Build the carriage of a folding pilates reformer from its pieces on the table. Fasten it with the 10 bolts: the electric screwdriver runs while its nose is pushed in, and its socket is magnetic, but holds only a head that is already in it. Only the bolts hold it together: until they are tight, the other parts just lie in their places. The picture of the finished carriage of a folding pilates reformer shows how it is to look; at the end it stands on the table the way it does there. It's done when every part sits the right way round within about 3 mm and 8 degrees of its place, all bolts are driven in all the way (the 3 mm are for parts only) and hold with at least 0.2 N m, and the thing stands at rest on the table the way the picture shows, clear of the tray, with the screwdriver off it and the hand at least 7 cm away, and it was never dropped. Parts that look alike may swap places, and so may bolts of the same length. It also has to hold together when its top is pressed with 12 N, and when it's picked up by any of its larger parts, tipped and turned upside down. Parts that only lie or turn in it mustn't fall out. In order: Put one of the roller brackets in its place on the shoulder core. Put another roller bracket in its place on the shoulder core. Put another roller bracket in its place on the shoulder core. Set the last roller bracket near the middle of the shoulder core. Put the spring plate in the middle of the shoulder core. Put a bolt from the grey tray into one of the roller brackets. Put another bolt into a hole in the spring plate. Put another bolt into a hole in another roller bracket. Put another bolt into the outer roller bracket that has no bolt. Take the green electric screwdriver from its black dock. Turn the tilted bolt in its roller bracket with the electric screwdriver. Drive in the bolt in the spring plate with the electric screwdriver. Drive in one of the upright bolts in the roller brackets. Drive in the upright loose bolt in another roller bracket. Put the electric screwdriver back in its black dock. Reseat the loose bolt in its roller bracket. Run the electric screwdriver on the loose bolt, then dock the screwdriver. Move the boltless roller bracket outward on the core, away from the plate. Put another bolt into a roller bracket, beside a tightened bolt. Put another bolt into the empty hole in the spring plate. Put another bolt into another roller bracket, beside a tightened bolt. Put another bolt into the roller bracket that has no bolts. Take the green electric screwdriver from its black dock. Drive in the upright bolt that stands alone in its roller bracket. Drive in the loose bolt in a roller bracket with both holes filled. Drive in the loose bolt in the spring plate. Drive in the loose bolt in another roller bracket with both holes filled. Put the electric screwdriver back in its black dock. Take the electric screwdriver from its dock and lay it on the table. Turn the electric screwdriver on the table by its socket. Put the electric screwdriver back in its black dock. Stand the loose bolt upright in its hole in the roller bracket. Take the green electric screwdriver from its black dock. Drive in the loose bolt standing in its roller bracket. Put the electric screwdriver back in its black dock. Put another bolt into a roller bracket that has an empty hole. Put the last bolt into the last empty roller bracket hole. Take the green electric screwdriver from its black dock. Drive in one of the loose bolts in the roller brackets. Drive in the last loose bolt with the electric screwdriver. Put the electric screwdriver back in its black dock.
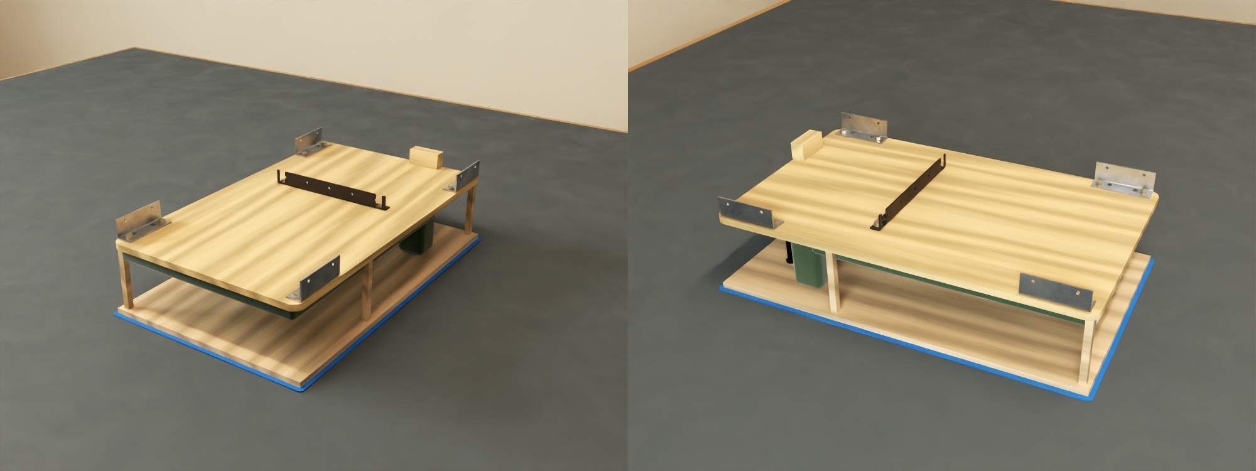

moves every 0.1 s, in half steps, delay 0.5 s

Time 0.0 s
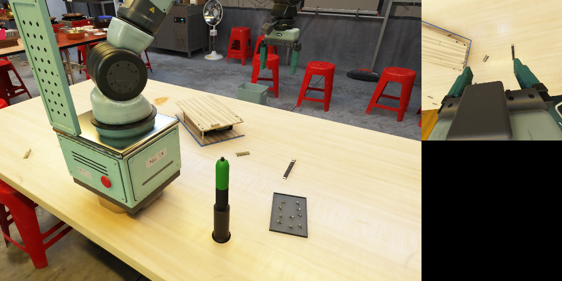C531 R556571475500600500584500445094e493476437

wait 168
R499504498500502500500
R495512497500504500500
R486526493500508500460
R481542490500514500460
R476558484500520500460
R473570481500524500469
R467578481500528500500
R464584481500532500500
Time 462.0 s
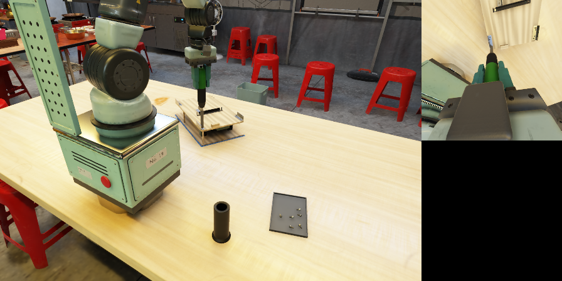C531 R492585479500600500591500542030e469464433

hold
hold
hold
hold
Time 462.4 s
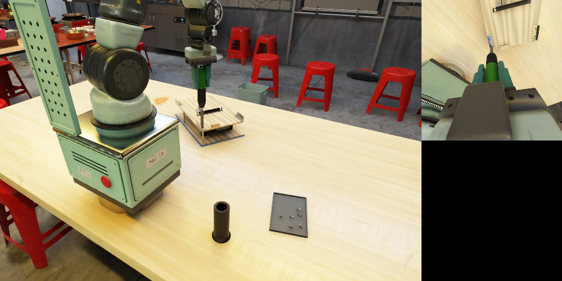C531 R492585479500600500591500542030e469464433

hold
hold
hold
hold
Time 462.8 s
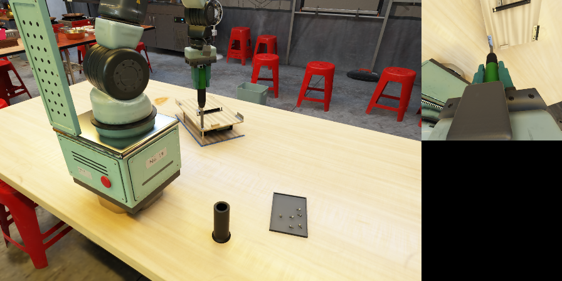C531 R492585479500600500591500542030e469464433

hold
hold
hold
hold
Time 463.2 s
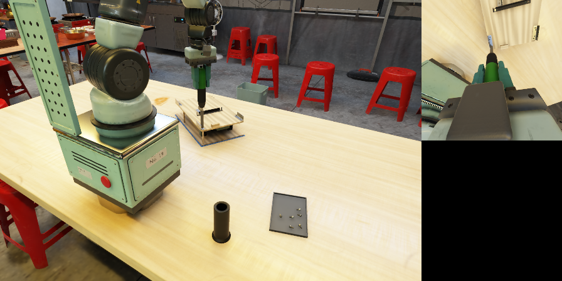C531 R492585479500600500591500542030e469463433

hold
hold
hold
hold
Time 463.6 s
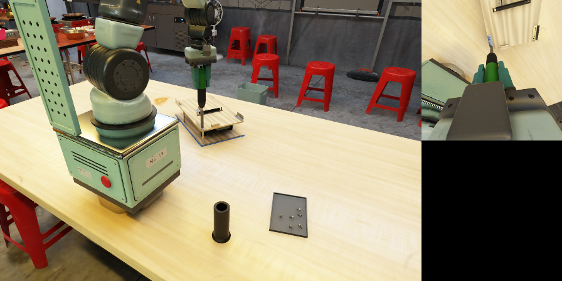C531 R492585479500600500591500542030e469464433

hold
hold
hold
R500498503499500498500
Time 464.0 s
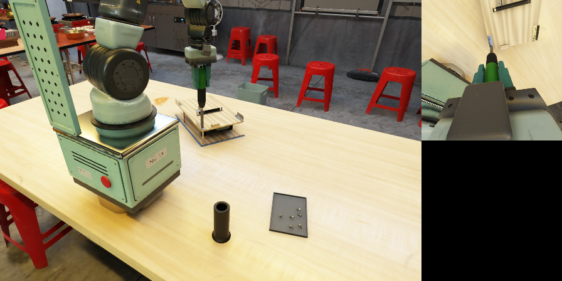C531 R492585479499600500591501542030e469464433

R497498503
R494500505496500495500
R491500508496500493500
R488500511495500491500
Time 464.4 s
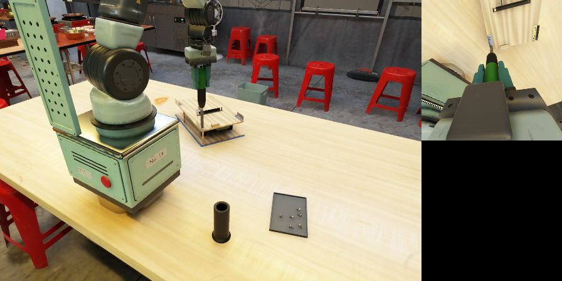C531 R492585479500600500591500542030e469464433

R486500512494500490500
R484500512494500490500
R485500513494500490500
R485500513494500490500
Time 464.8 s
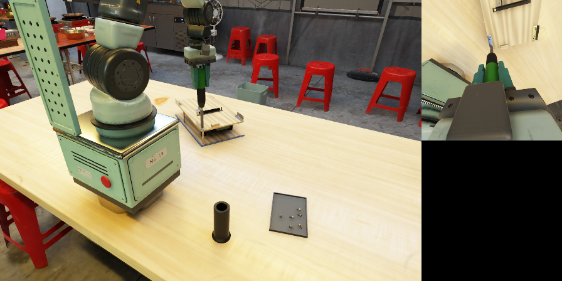C531 R491585480502600498591499541030e467464435

R486502512495500491500
R489500509498500494500
R492500507499500496500
R495500504
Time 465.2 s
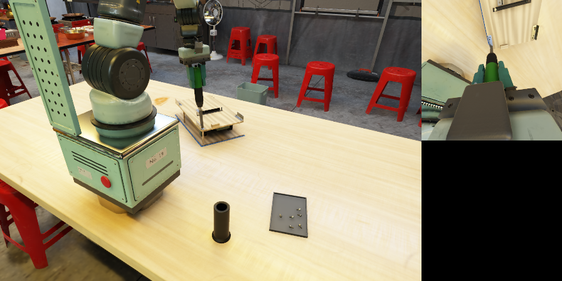C531 R488586482509599493591495542030e464464438

R497500503
hold
hold
hold
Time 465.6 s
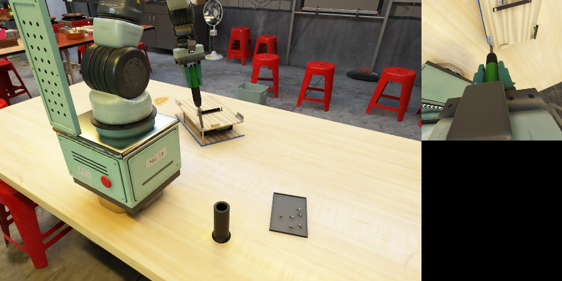C531 R486586484515598488590491542030e462465442

hold
hold
hold
hold
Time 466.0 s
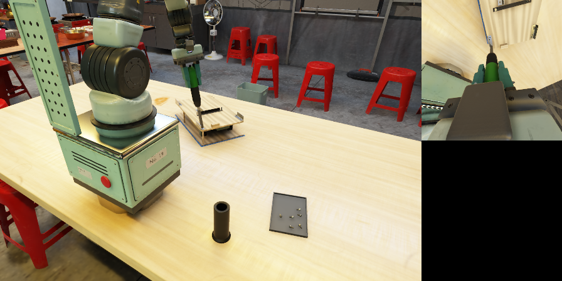C531 R485586484516598487590490542030e462465442

hold
hold
hold
hold
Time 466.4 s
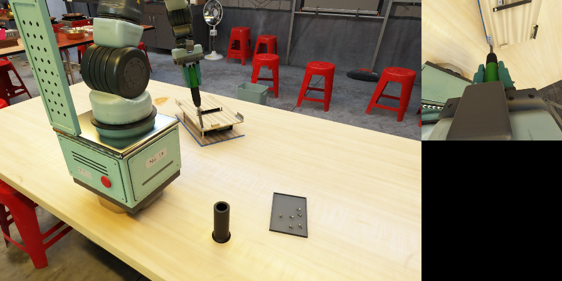C531 R485586484516598487590490542030e462465442

hold
hold
hold
hold
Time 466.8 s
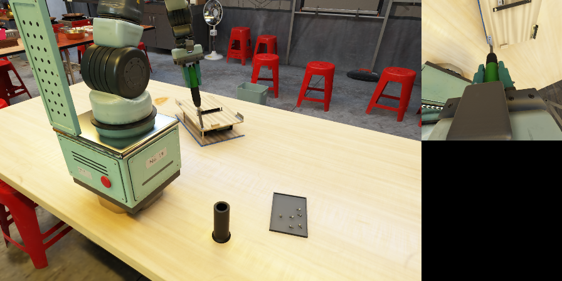C531 R485586484516598487590490542030e462465442

hold
hold
hold
hold
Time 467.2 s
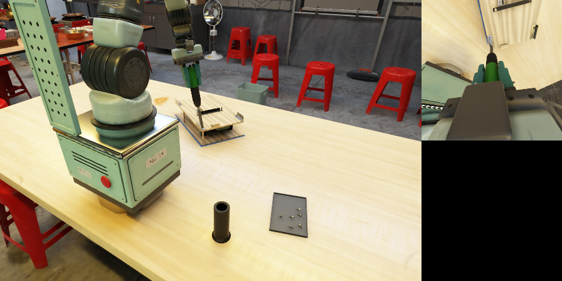C531 R485586484516598487590490542030e462465442

hold
hold
hold
hold
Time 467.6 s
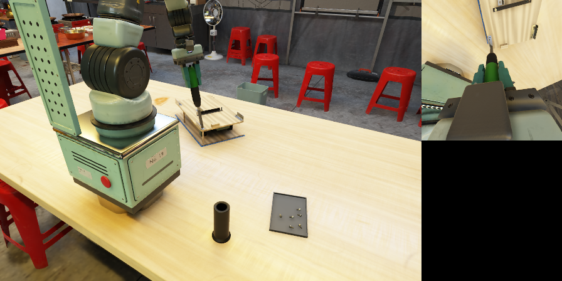C531 R485586484516598488590490542030e462465442

hold
hold
hold
R498500501501500502500
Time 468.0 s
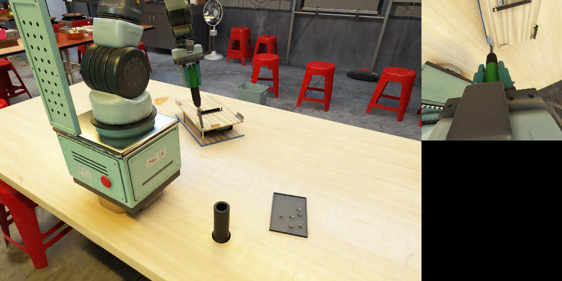C531 R485586484516598487590490542030e462465442

hold
R500502500
R500506500
R502508499
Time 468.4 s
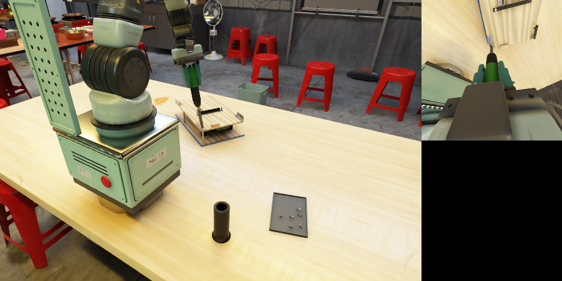C531 R485586484516598487590490542030e462465442

R500508500
hold
R500506500
hold
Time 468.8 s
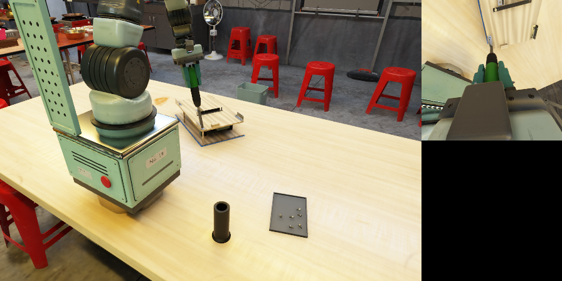C531 R485587484516598487590490542030e462465442

hold
hold
hold
hold
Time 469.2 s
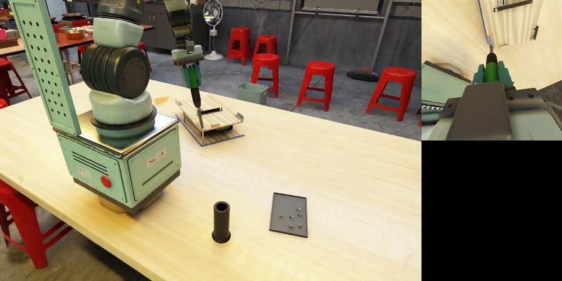C531 R485587484516598487590491543030e462466443

hold
hold
R502506499
hold
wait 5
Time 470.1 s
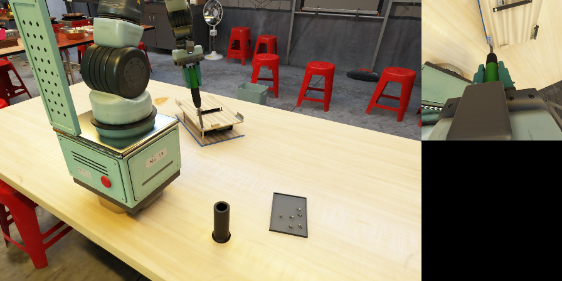C531 R485587484516598487590491542030e462466443

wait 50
R499504498
R499502498
R499500498
R500498500
R500496500
R499496498
R499494498
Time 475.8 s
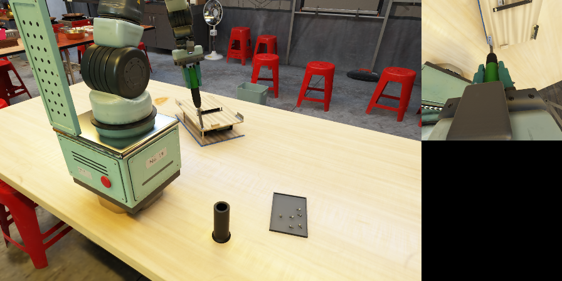C531 R485587484516598487590490542030e462465443

hold
R498492501
hold
R501494502
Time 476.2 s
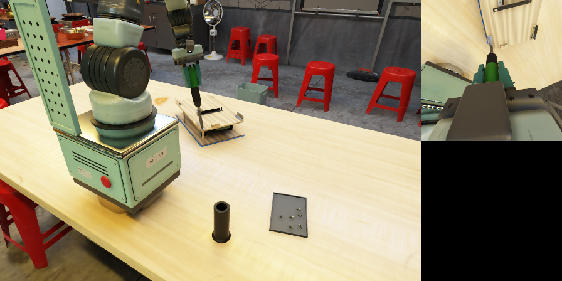C531 R485586484516598488590491542030e462465442

R503492500
R506490500
R507488499501500502500
R509488495504500505500
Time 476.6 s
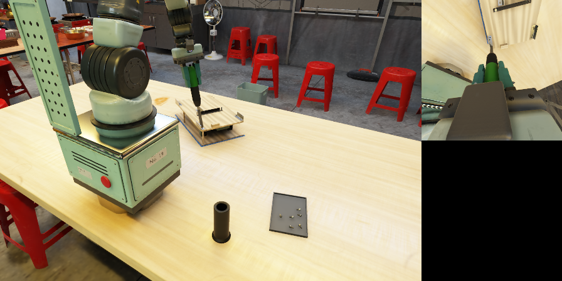C531 R485585484516598488590491542030e462465441

R512488492508500509500
R513488491508500512500
R515488492508500512500
R515490492509500511500
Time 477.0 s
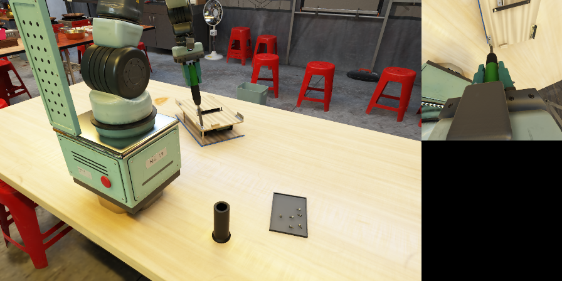C531 R486584484515598488590491542030e462464440

R513492494509500511500
R510492494508500509500
R507492496507500508500
R506496498
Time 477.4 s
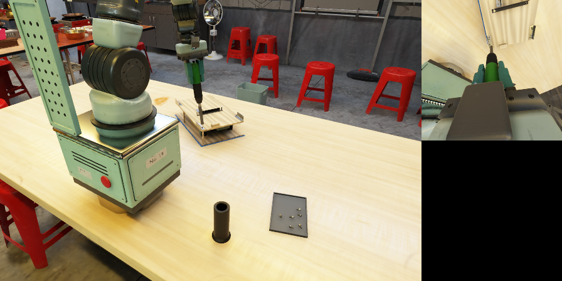C531 R488582483509599493591495542030e464463435

hold
hold
hold
hold
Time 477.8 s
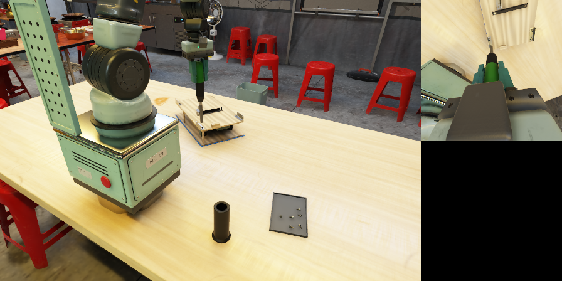C531 R491580481501600499591499541030e465462431

hold
hold
hold
hold
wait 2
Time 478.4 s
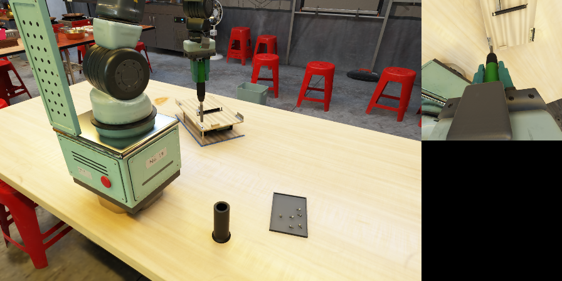C531 R491580481500600500591500541030e465462431

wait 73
R500496500
R500492503
R498488510
R494486527
R491488548
R485492568
R482496582
R481500588
R486504578
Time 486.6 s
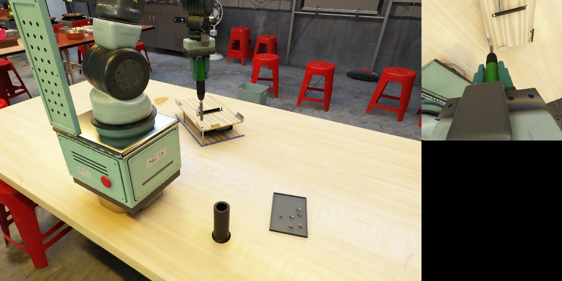C531 R491578484500600500591500541030e465462432

R490510562
R496514541501500502500
R499512520
R500508506
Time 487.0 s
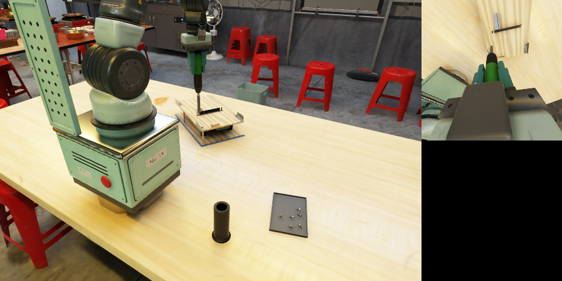C531 R487578500500600500591500541030e467466441

hold
R502500499
hold
hold
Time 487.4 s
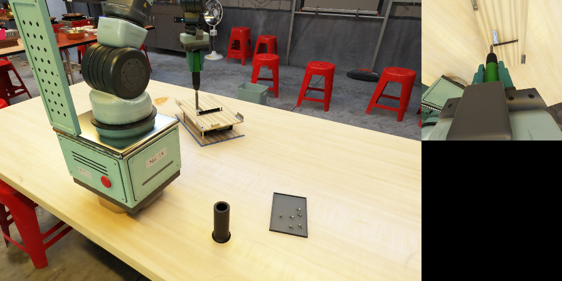C531 R486580509500600500591500542030e470470448

hold
hold
hold
hold
